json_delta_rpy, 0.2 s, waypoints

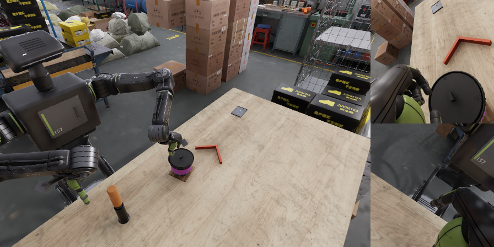R 419 -132 285, 3 -11 -99, -100 -3 -3, 96, tips 15 -10 124, 23 100 126, 6 103 125, -9 41 66, -21 39 59. L 469 287 164, 0 -1 -100, 28 -96 1, 16, tips 18 -25 106, 17 -68 108, 6 -43 74, -10 -41 66, -21 -39 59. Base. Camera 940 -180 884, -51 58 -64, 76 65 -1

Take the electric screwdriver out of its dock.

{"right": {"position": {"x": 4.8, "y": 7.5, "z": 4.6}, "rotation": {"roll": 1.0, "pitch": 0.2, "yaw": -9.5}, "grip": 0.99, "thumb": {"thumb_x": -0.1, "thumb_y": 1.5, "thumb_z": 0.6}, "index": {"index_x": 0.2, "index_y": 3.3, "index_z": -1.0}, "middle": {"middle_x": 0.0, "middle_y": -1.7, "middle_z": 0.0}, "ring": {"ring_x": 0.0, "ring_y": 0.1, "ring_z": -0.6}, "little": {"little_x": -0.7, "little_y": -0.2, "little_z": -0.4}}, "left": {"position": {"x": 0.1, "y": -0.1, "z": 0.0}, "thumb": {"thumb_x": 0.1, "thumb_y": 0.4, "thumb_z": 0.0}, "index": {"index_x": 0.0, "index_y": 0.0, "index_z": -0.1}, "middle": {"middle_x": 0.0, "middle_y": 0.0, "middle_z": 0.1}, "ring": {"ring_x": 0.0, "ring_y": 0.1, "ring_z": -0.6}, "little": {"little_x": 0.0, "little_y": 0.0, "little_z": 0.1}}, "base": {"forward": 0.0, "left": -0.1, "turn_left": 0.0}}
